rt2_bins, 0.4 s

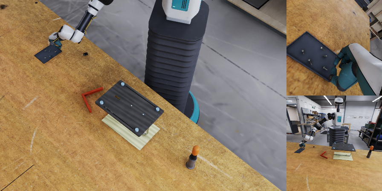R 135 -738 30, 0 -2 -100, -42 -91 2, 0, tips 18 36 106, 18 58 108, 6 43 74, -10 40 66, -21 39 60. Base. Camera 1526 87 1703, -57 -10 -81, -23 97 5

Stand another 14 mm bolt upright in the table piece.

0 129 127 124 128 128 128 255 128 128 128 128 128 128 128 128 128 128 128 128 128 128 128 128 128 128
